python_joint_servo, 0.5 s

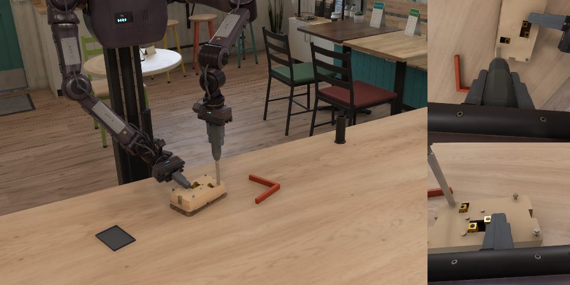R joints 19 7 -93 46 50 -8 -125, 482 23 827, 89 33 -32, 35 -94 0, 0. L joints 80 25 -105 76 -69 -5 -104, 516 129 981, 0 0 -100, -91 -42 0, 31. Torso joints 923. Base. Camera 1922 -486 1662, -84 36 -41, 42 91 -5
right.servo_j([0.325, 0.120, -1.617, 0.796, 0.869, -0.139, -2.182])
right.gripper.move(0.000)
left.servo_j([1.389, 0.429, -1.830, 1.321, -1.212, -0.081, -1.815])
left.gripper.move(0.031)
torso.move(0.923)
base.move(0.000, 0.000, 0.000)

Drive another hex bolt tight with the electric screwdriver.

right.servo_j([0.325, 0.122, -1.616, 0.795, 0.850, -0.149, -2.181])
left.servo_j([1.295, 0.446, -1.689, 1.296, -1.274, -0.178, -1.877])
left.gripper.move(0.000)
torso.move(0.922)
